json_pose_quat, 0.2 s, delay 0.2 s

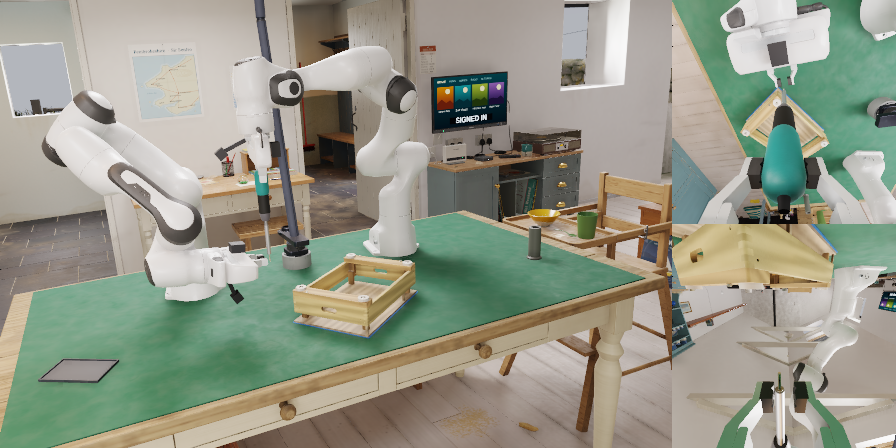R 391 -228 179, 0 100 -9, -100 0 0, 16. L 394 -205 400, 1 1 -100, -99 17 0, 35. Camera 1746 -580 650, -89 37 -27, 40 91 -6
{"right": {"position": [0.391, -0.228, 0.179], "rotation": [0.477, -0.524, 0.521, 0.476], "gripper": 0.016}, "left": {"position": [0.394, -0.205, 0.400], "rotation": [0.006, -0.644, 0.765, 0.003], "gripper": 0.035}}

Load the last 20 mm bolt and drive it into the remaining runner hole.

{"right": {"position": [0.392, -0.302, 0.204], "rotation": [0.439, -0.608, 0.536, 0.388], "gripper": 0.029}, "left": {"position": [0.449, -0.158, 0.390], "gripper": 0.025}}
